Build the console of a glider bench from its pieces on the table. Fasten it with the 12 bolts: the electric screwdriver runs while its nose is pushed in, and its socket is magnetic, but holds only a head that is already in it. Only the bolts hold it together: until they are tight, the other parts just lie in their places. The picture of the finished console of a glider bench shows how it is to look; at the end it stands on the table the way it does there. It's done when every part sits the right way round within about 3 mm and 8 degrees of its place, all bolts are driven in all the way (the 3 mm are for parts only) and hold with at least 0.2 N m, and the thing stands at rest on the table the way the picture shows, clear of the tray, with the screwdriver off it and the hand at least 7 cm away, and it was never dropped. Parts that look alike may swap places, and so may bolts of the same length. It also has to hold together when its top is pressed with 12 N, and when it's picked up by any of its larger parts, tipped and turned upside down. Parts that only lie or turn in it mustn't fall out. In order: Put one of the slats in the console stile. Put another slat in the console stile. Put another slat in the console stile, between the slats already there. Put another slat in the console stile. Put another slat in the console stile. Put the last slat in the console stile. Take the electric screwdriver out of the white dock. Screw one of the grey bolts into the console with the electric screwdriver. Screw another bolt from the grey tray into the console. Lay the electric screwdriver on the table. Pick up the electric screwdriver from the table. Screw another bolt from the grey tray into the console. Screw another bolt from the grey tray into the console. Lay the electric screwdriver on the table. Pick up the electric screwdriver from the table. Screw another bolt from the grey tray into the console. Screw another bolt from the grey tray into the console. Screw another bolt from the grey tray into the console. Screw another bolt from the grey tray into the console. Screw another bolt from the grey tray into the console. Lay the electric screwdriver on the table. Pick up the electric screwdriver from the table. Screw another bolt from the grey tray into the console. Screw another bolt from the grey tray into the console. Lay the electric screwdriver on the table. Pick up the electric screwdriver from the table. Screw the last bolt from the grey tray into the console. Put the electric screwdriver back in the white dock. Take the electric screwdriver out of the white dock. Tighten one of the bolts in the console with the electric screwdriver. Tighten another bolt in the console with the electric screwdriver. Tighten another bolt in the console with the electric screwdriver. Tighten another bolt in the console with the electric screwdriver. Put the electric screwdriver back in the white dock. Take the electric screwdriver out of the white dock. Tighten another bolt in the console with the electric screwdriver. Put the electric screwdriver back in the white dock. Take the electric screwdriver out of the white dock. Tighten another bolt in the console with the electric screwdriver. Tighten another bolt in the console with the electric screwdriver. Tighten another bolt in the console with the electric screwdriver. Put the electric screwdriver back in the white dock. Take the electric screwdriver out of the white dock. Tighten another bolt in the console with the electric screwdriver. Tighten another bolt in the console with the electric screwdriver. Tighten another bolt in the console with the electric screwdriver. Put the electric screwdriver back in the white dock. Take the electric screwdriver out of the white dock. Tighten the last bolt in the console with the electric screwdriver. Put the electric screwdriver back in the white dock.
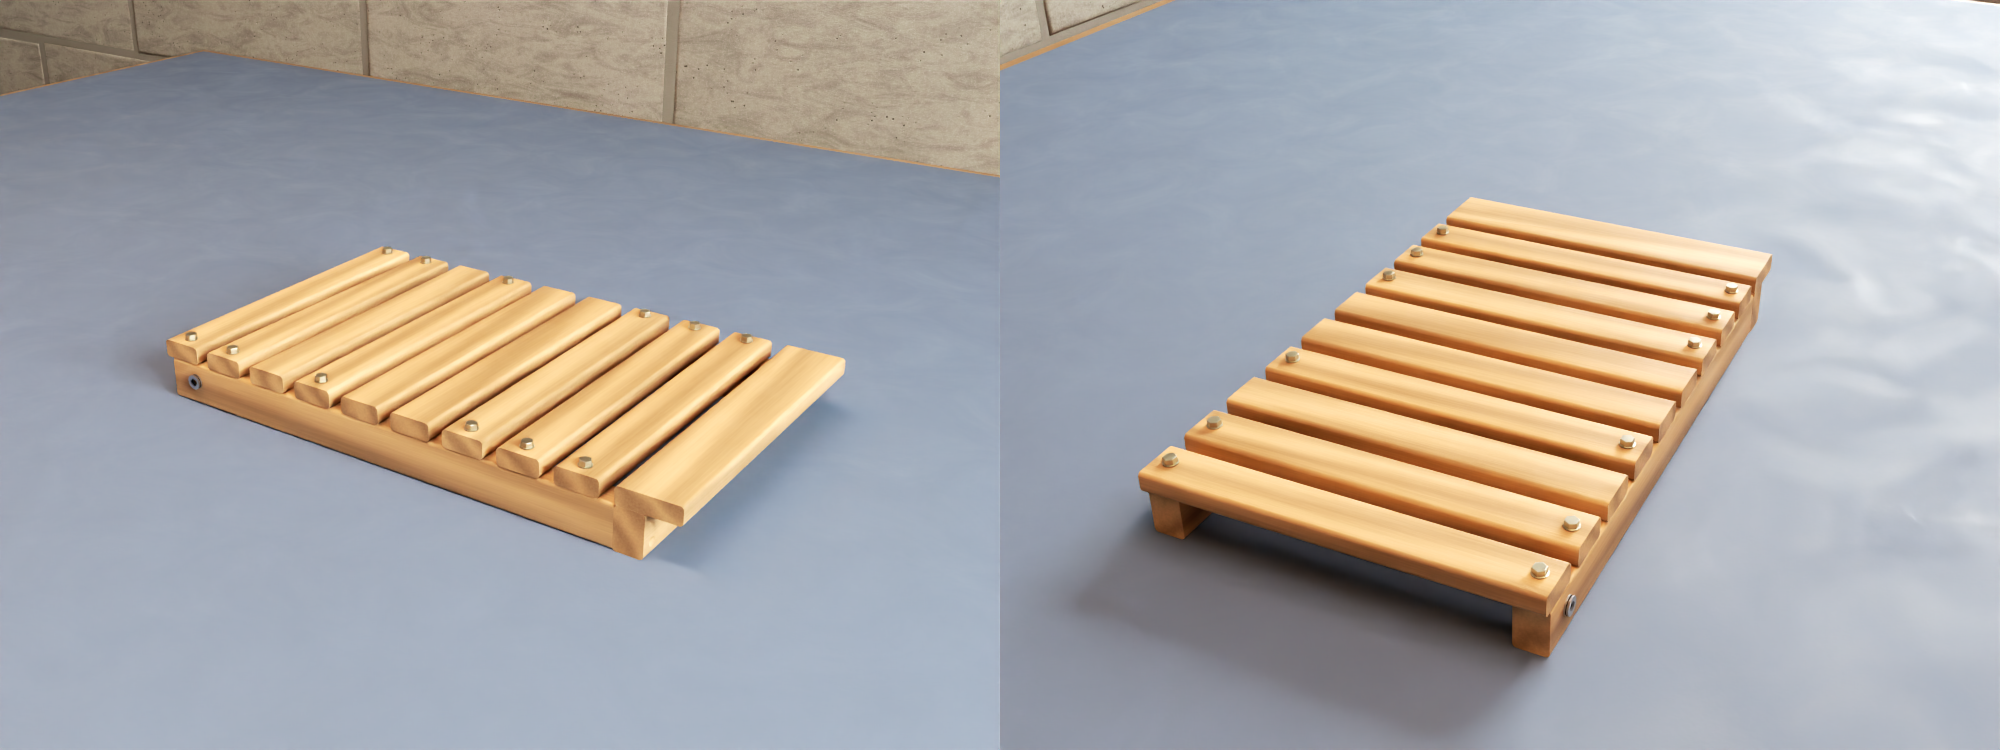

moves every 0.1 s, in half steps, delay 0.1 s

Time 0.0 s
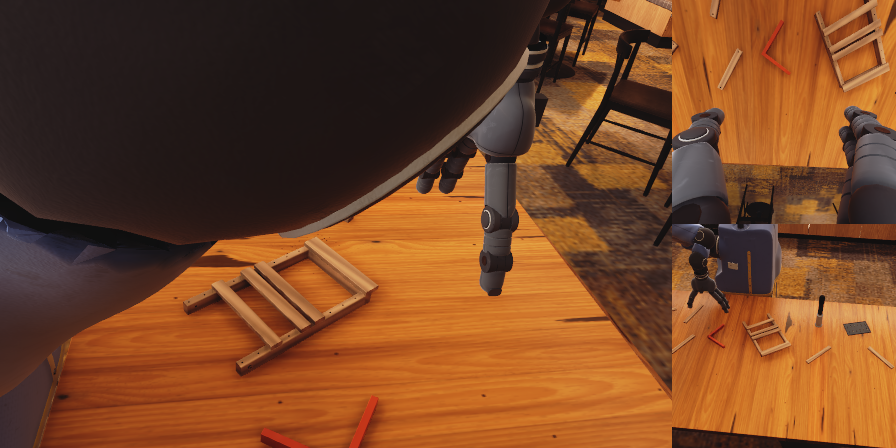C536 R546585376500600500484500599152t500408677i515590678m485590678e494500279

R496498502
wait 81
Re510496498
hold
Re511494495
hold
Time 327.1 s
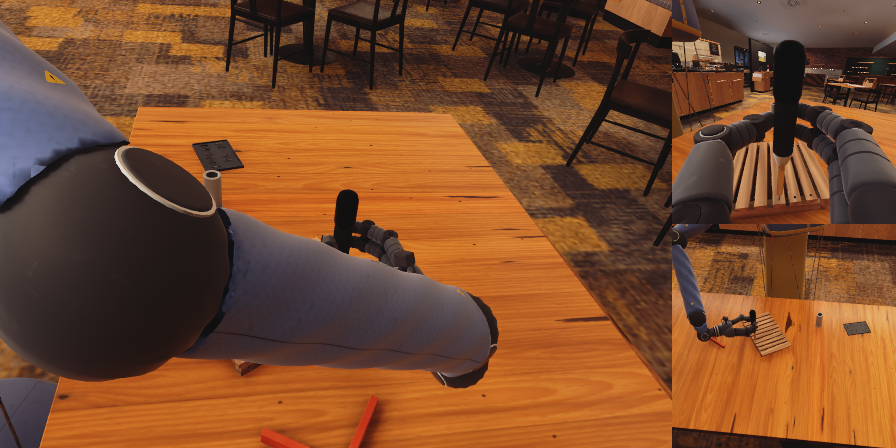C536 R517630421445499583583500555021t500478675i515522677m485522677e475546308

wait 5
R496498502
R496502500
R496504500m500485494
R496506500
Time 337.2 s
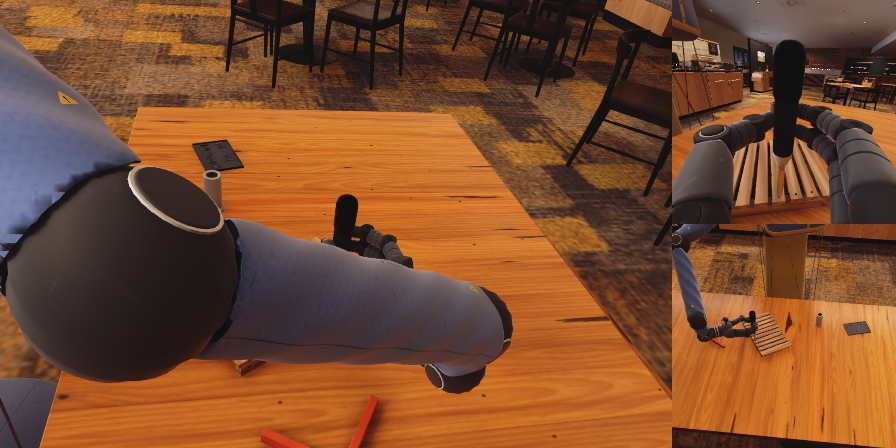C536 R517631421445498584584500555021t500478675i515522677m485522677e475551311

R496494500
R485494489
R479494487
hold
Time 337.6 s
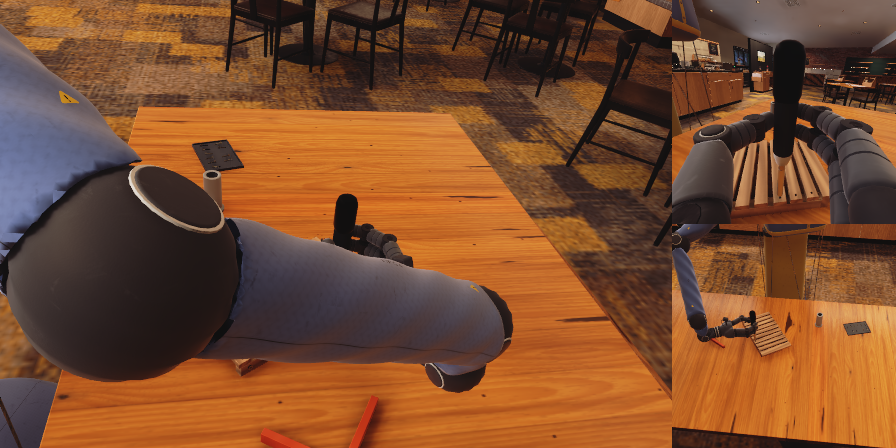C536 R516631420445499584584500555021t500478675i515522677m485522677e474551309

R495496504
R508496514
R512496517
R505494511
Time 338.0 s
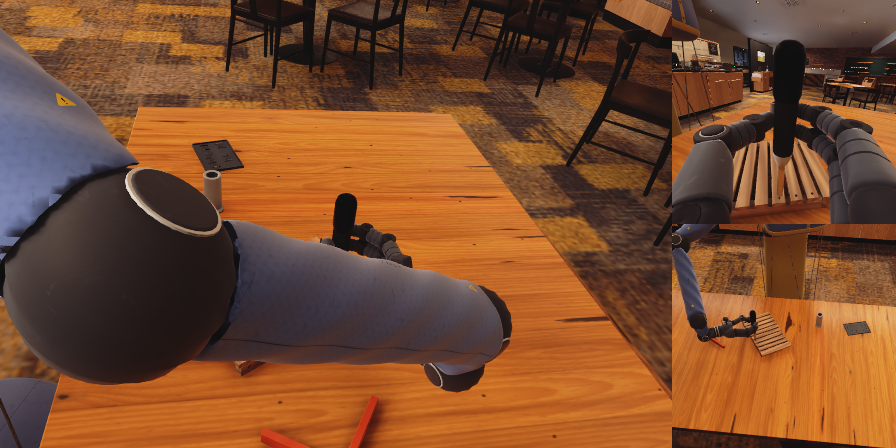C536 R517631422445498584584500555021t500478675i515522677m485522677e476551312

R494494501
R483494490
R479496487
R486496493
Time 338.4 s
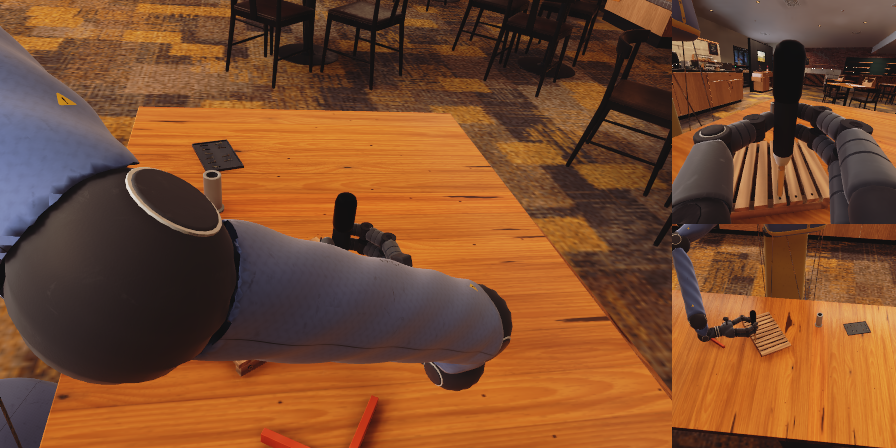C536 R515631420445499584584500555021t500478675i515522677m485522677e474551309

R498494501
R506494504
R507494506
hold
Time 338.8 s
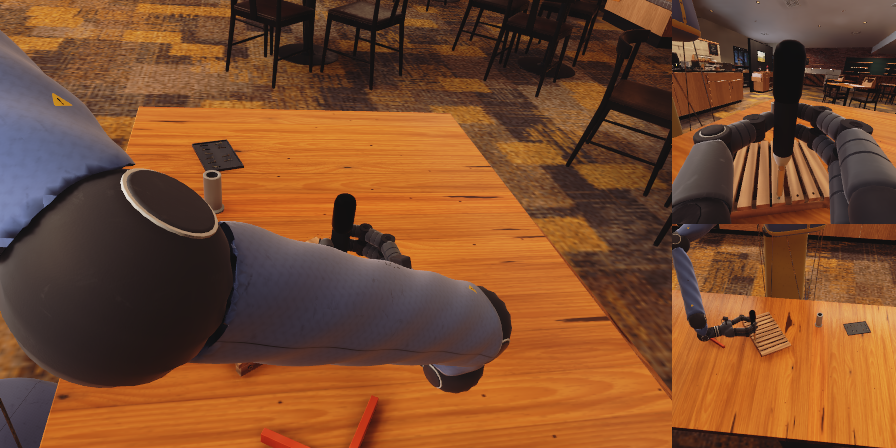C536 R516631420445498584584500555021t500478675i515522677m485522677e475551310

R496496502
hold
hold
Re521514543
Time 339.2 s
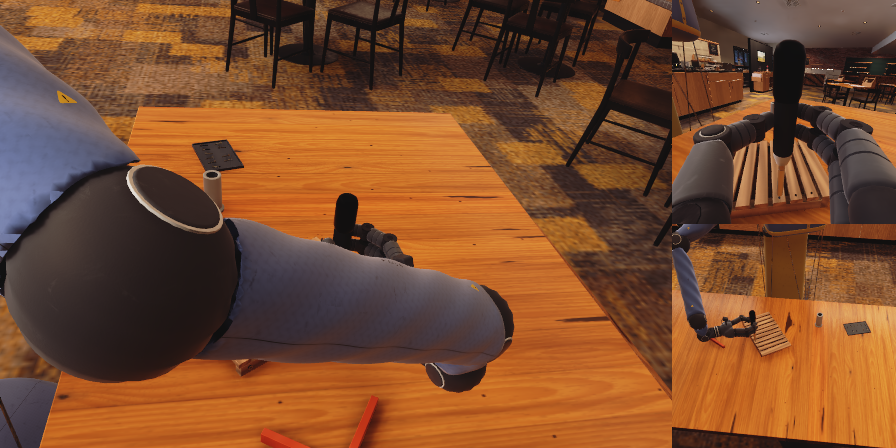C536 R517631420445498584584500555021t500478675i515522677m485522677e475551310

hold
R495500504
R494504502
R494506502
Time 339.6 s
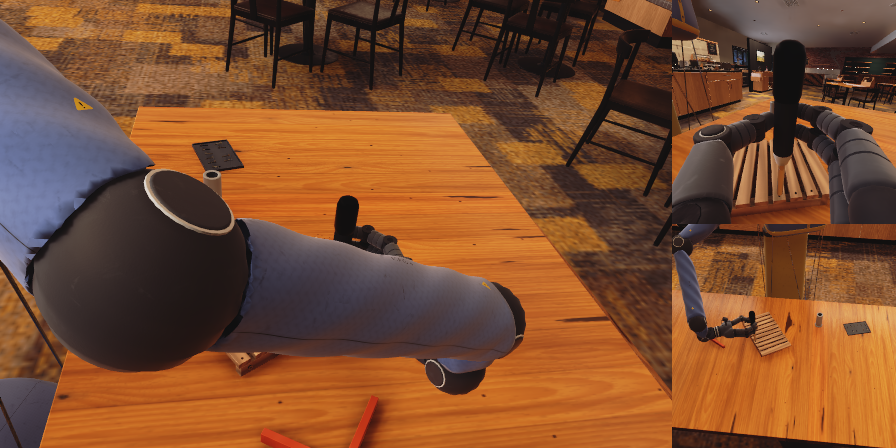C536 R517632420445498584584500555021t500478675i515522677m485522677e477553315

R494508502
R494508502
hold
hold
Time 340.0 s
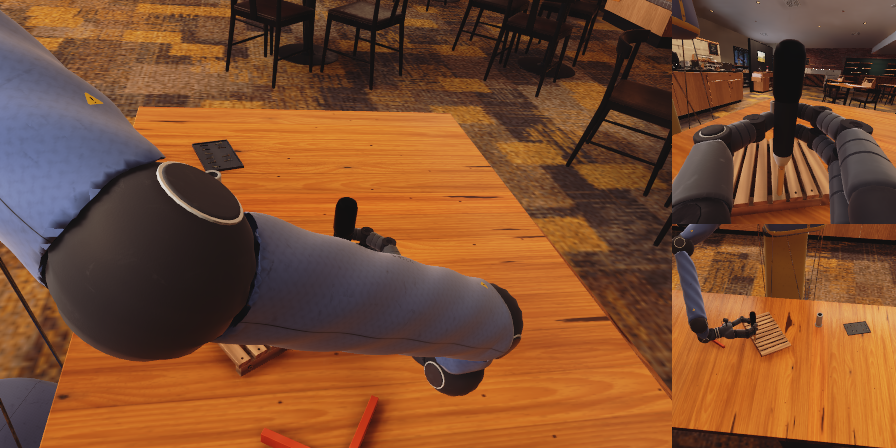C536 R517633421445498584584500555021t500478675i515522677m485522677e478553317

Rt500518493
hold
hold
hold
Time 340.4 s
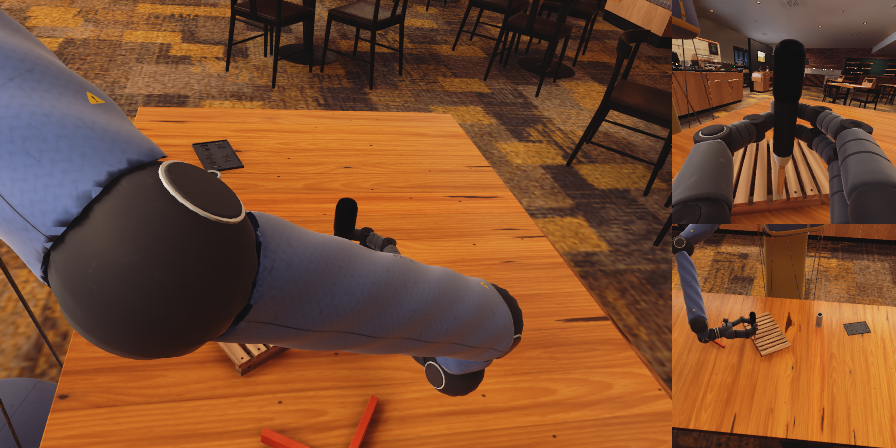C536 R517633421445498583584499555021t500478675i515522677m485522677e478553317

hold
hold
hold
hold
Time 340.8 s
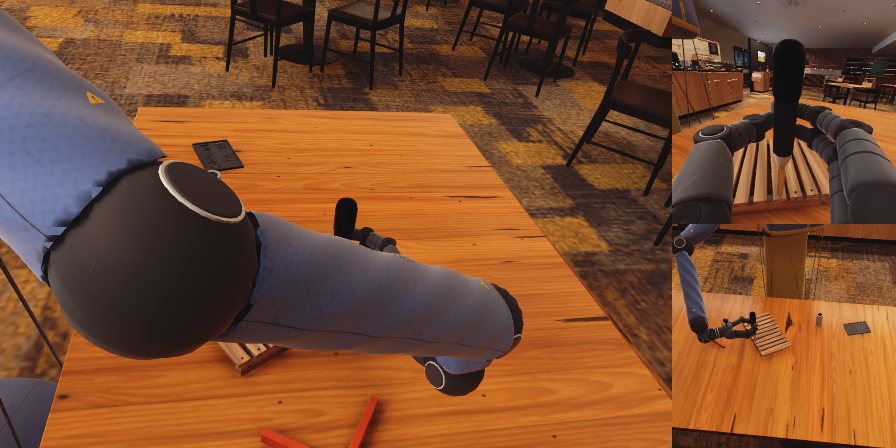C536 R517633421445498583583499555021t500478675i515522677m485522677e478553317

hold
hold
hold
hold
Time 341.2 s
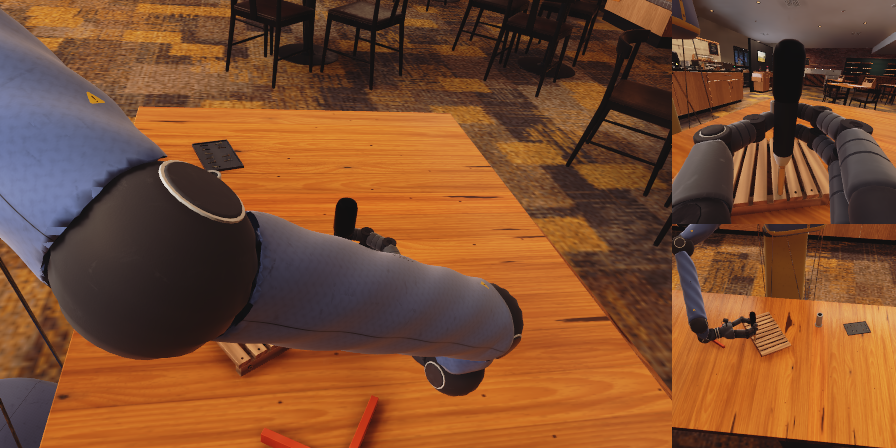C536 R517633421445498583583499555021t500478675i515522677m485522677e478553317

hold
hold
hold
R496500500
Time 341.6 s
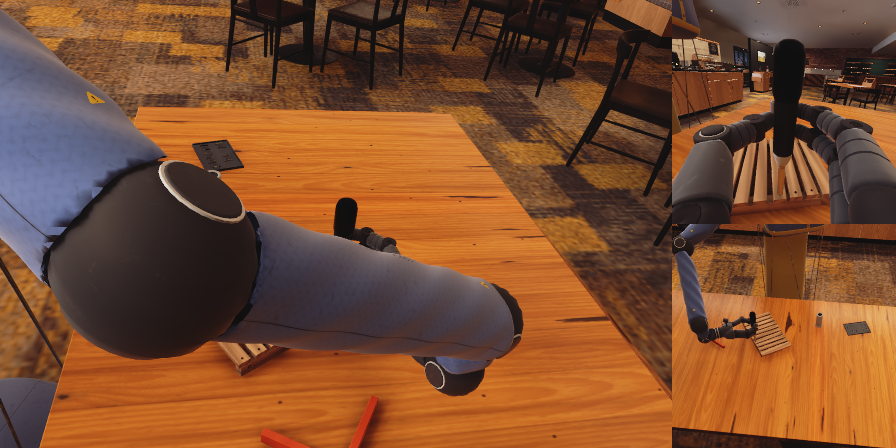C536 R517633421445498583583499555021t500478675i515522677m485522677e478553317

R496498500
R496494500
R494494501
R494494501
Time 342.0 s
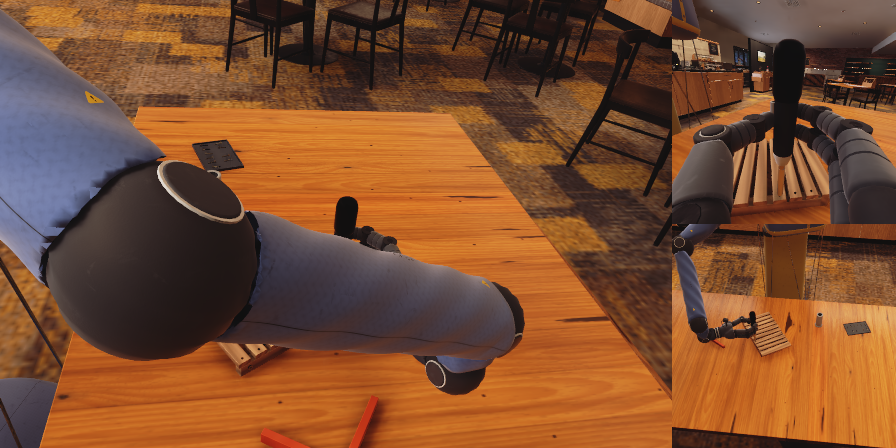C536 R517632421445498583583499555021t500478675i515522677m485522677e478553316

hold
hold
hold
hold
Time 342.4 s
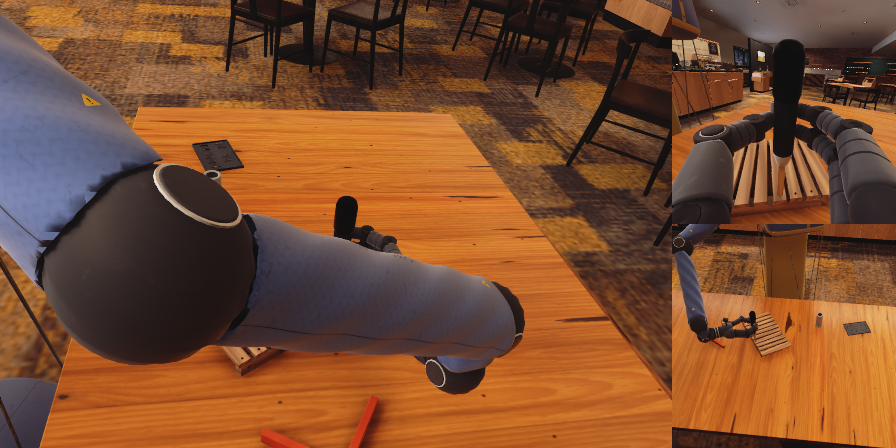C536 R517632421445498584584500555021t500478675i515522677m485522677e477553316

hold
hold
R496494502
R496492500
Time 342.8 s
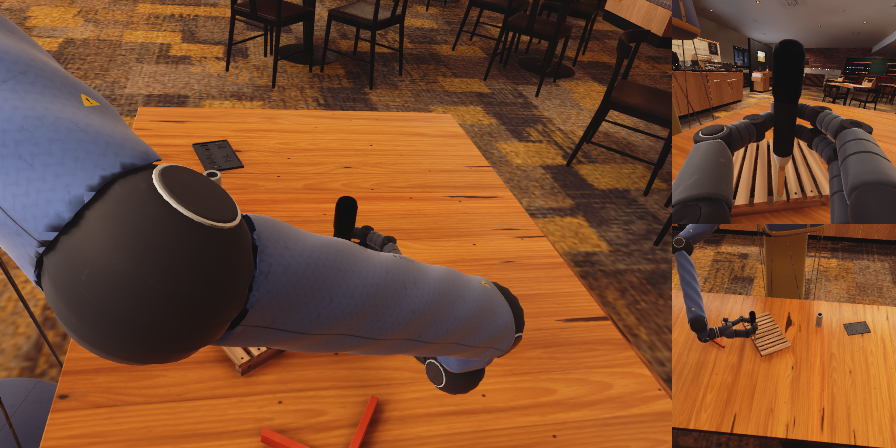C536 R517632421445498584584500555021t500478675i515522677m485522677e477553316

R494478502
R494462502
R489462505497500499500
R487472510497500497500
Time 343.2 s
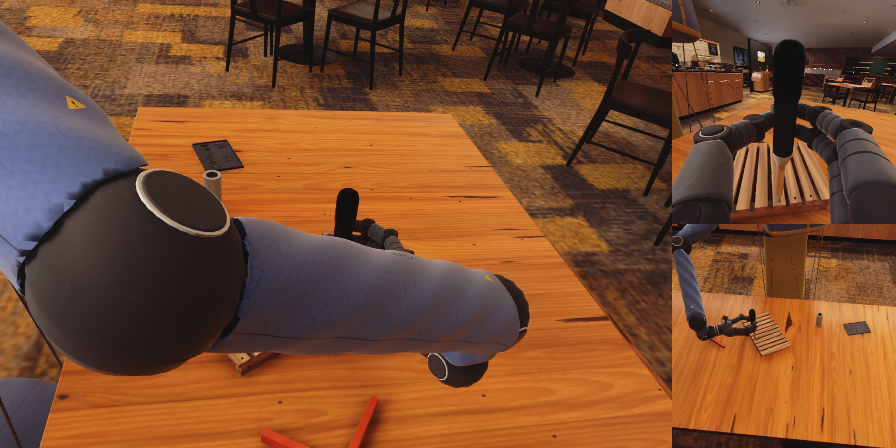C536 R516627421445500584584500555021t500478675i515522677m485522677e475553311

R487484510
R493490505
hold
hold
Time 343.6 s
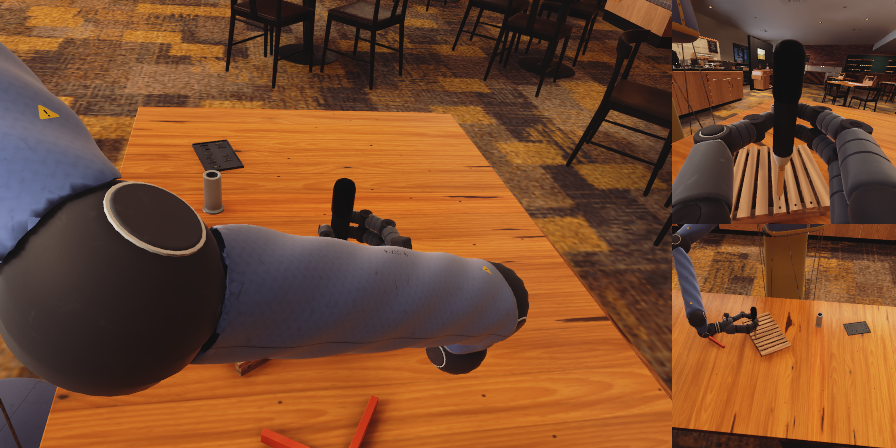C536 R516625422445501584584500555021t500478675i515522677m485522677e474553310

hold
hold
hold
hold
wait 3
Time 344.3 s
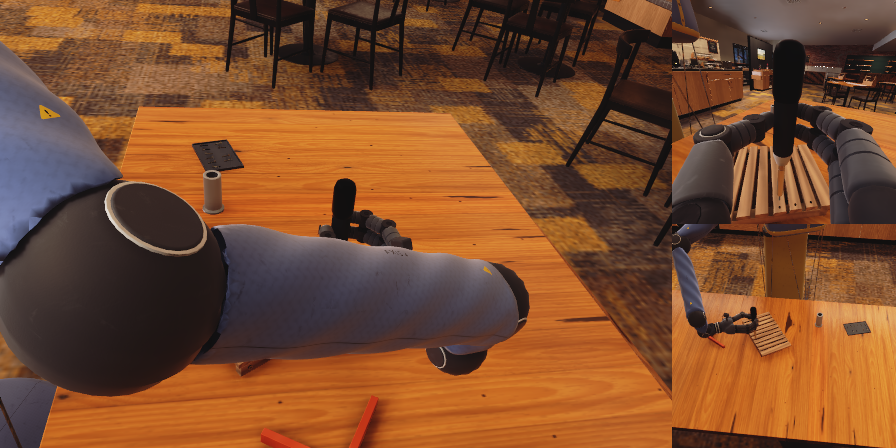C536 R516625422445500584584500555021t500478675i515522677m485522677e474553310

hold
hold
hold
hold
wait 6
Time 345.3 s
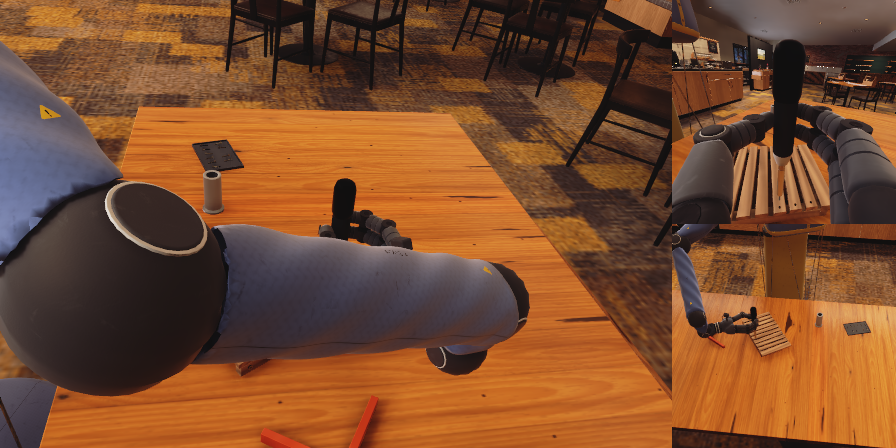C536 R516625422445500584584500555021t500478675i515522677m485522677e474553310

hold
hold
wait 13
R496498502
R497504499
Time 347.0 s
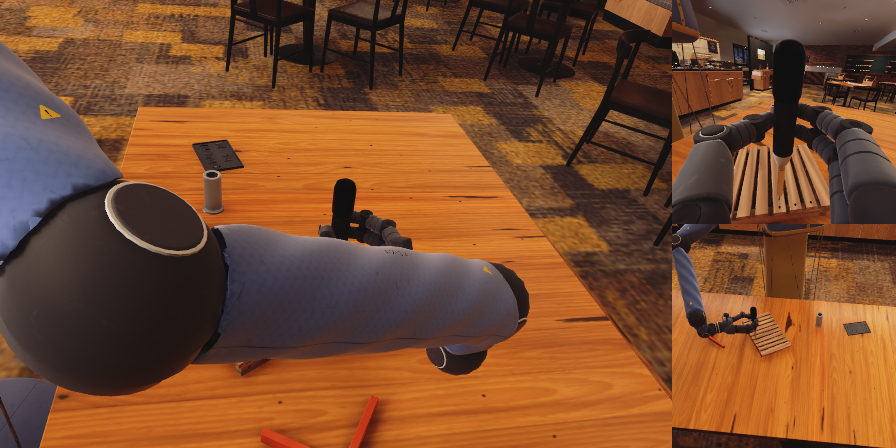C536 R516625422445500584584500555021t500478675i515522677m485522677e474553310

R497508499
R498508501
R496504502
R496500500497500499500
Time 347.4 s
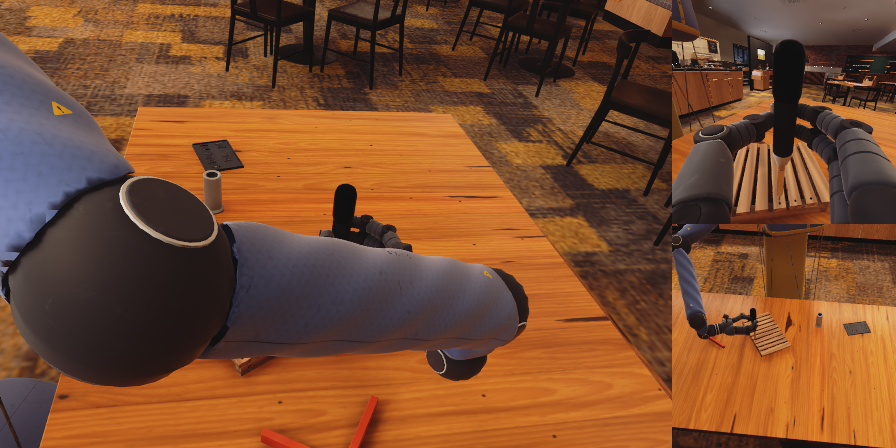C536 R516628421445500584584500555021t500478675i515522677m485522677e475553312

hold
R494494502
hold
hold
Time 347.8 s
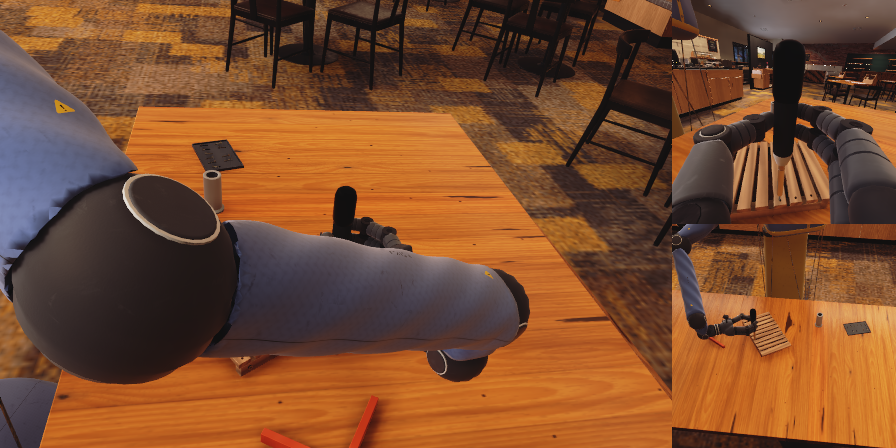C536 R516628421445501584584500555021t500478675i515522677m485522677e475553312

Ri500486495
hold
R494498502
R494502502
R495504504
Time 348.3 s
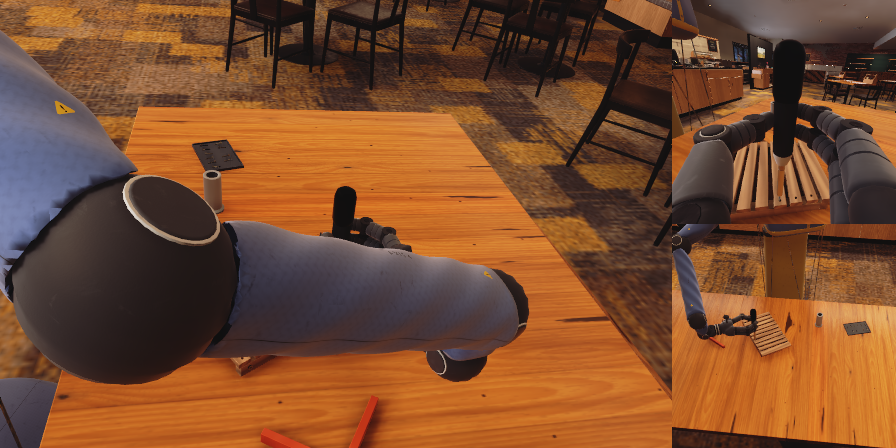C536 R516629421445501584584500555021t500478675i515522677m485522677e475553312

R495502504
R494498502
hold
hold
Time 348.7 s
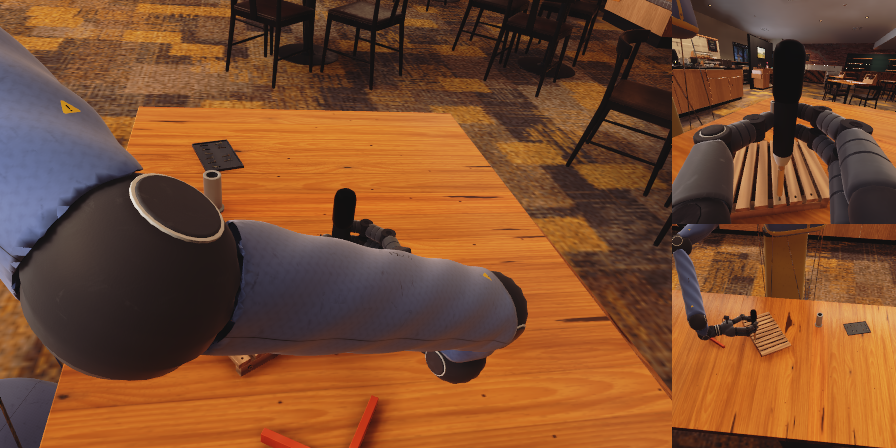C536 R516630421445501584584500555021t500478675i515522677m485522677e475553313

hold
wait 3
R499496503
R502494506
R503494507
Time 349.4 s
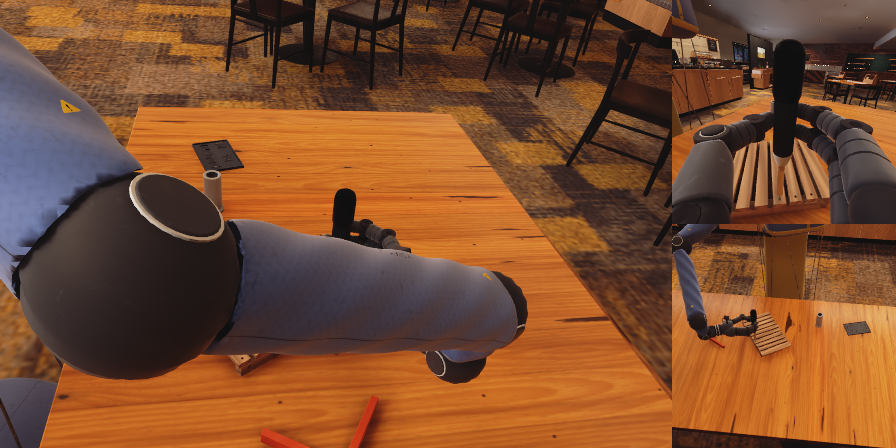C536 R517630421445501584584500555021t500478675i515522677m485522677e476553314

hold
R490492498
R481492491
R481494491
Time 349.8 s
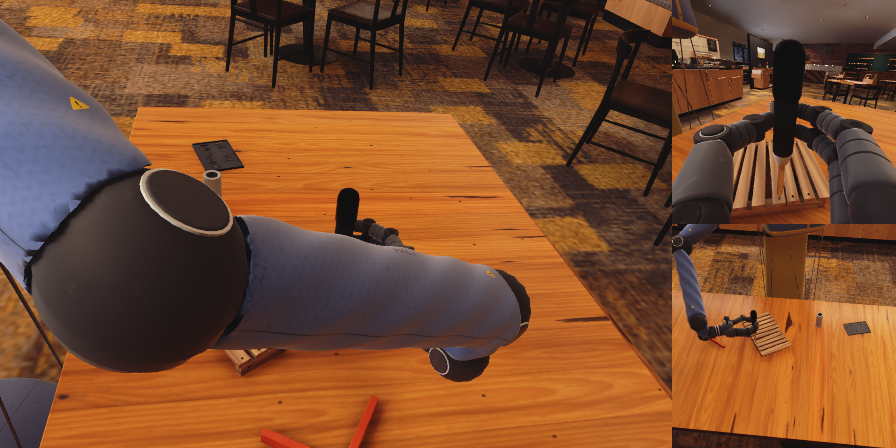C536 R517629421445501584584500555021t500478675i515522677m485522677e475553312

hold
R501494506
R509494516
R506494515
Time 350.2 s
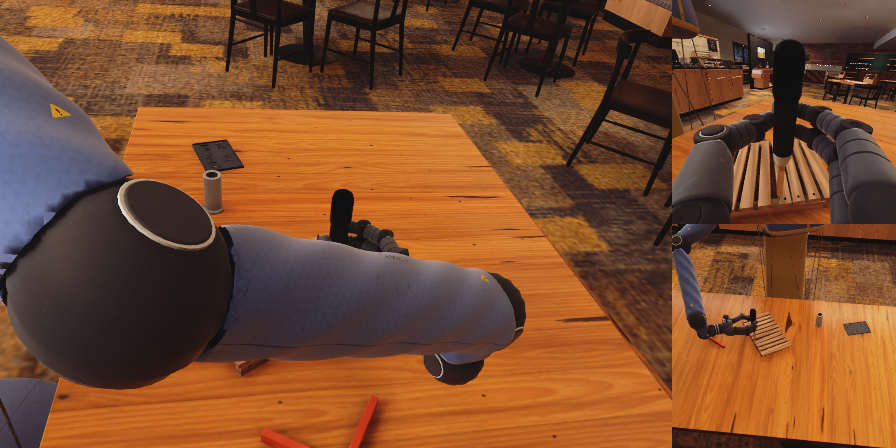C536 R516629421445501584584500555021t500478675i515522677m485522677e475553313

hold
R488496498
R481494491
R481494491
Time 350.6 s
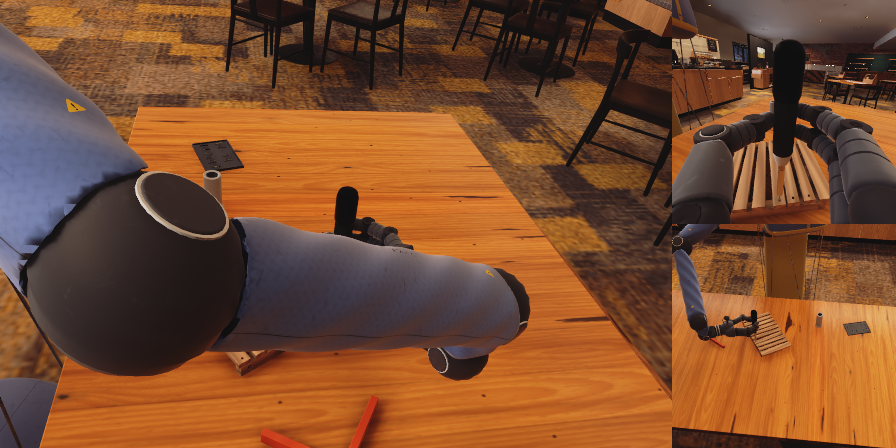C536 R516629422445501584584500555021t500478675i515522677m485522677e475554312

hold
R501494506
R509494516
R508494514
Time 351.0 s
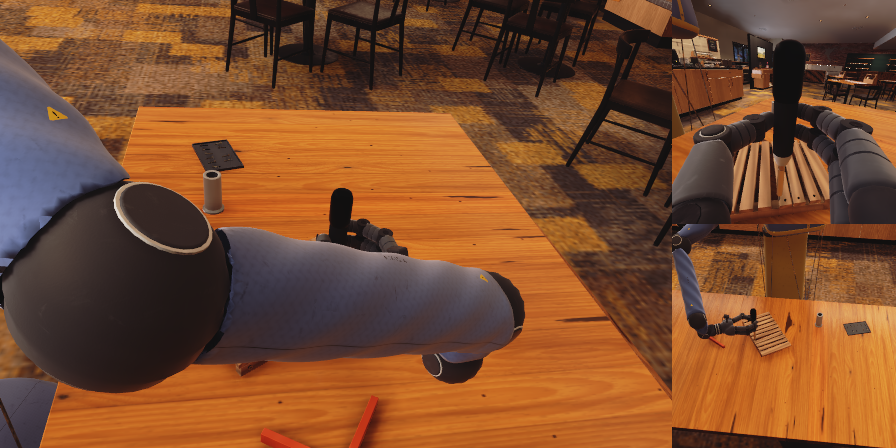C536 R516629422445501584584500555021t500478675i515522677m485522677e475554313

hold
R493494499
R489494494
R489496494
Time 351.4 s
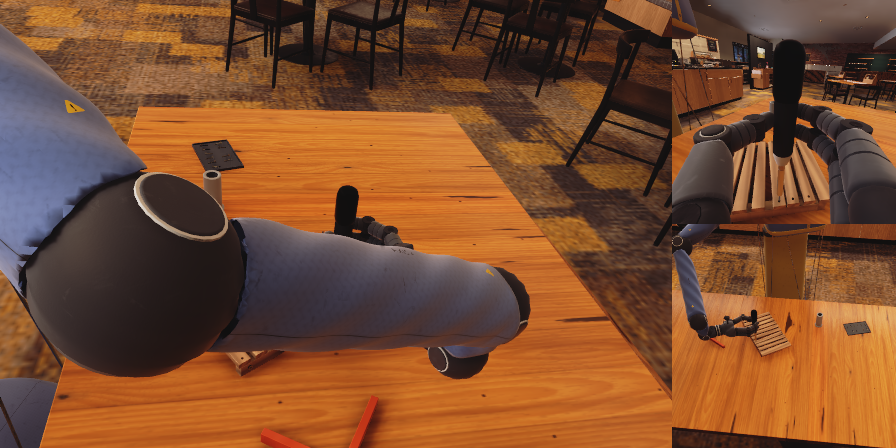C536 R517629422445501584584500555021t500478675i515522677m485522677e475553313

hold
hold
hold
Re515508531
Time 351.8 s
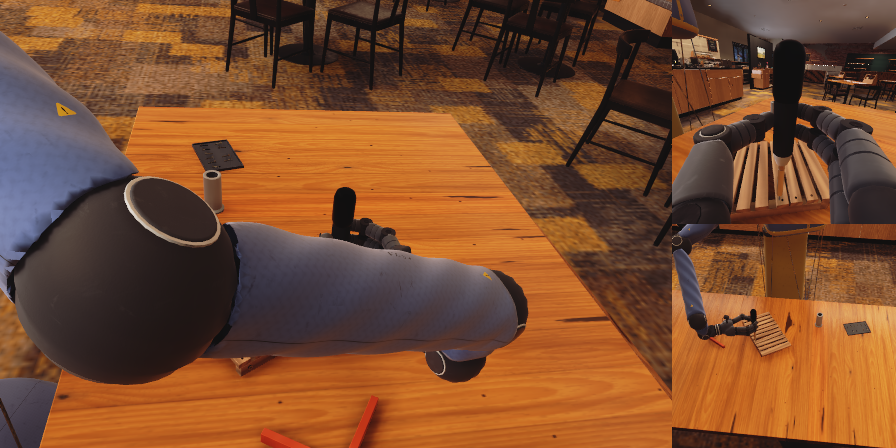C536 R516629421445501584584500555021t500478675i515522677m485522677e475553312

hold
R495494504
R493492503
R493488503e510488504
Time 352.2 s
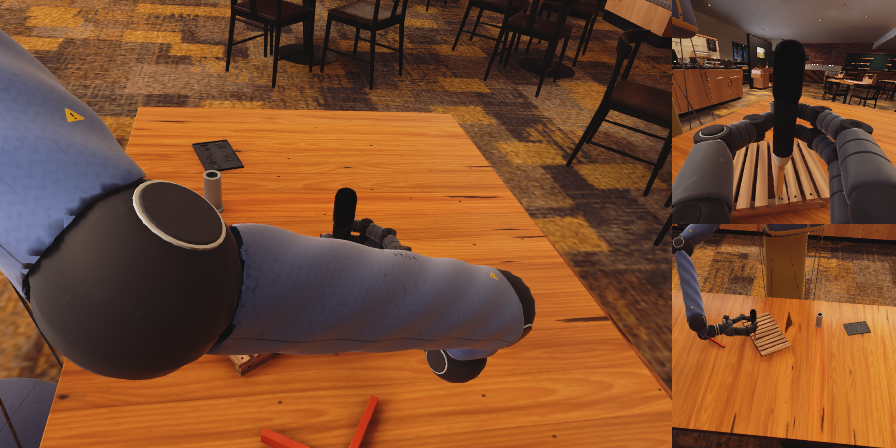C536 R516629421445501584584500555021t500478675i515522677m485522677e475555314

R494482502
R494478502e504486494
R491480504
R486484504
